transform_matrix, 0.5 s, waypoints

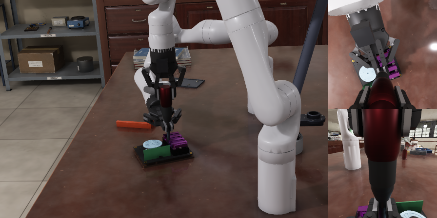R 368 8 854, -31 94 -16, 95 32 0, 9. L 365 16 968, 0 -5 -100, -100 -4 0, 37. Camera 175 1571 1524, 12 -92 -36, -99 -10 -7
right matrix: -0.051 0.948 -0.314 0.368 0.156 0.318 0.935 0.008 0.986 -0.001 -0.164 0.854; gripper: 0.009
left matrix: 0.039 -0.999 0.003 0.365 -0.998 -0.039 -0.048 0.016 0.048 -0.002 -0.999 0.968; gripper: 0.037

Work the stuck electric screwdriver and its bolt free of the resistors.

right matrix: -0.051 0.950 -0.308 0.369 0.165 0.312 0.936 0.007 0.985 -0.003 -0.173 0.848; gripper: 0.000
left matrix: 0.042 -0.999 -0.004 0.366 -0.998 -0.042 -0.054 0.016 0.054 0.007 -0.999 0.970; gripper: 0.028
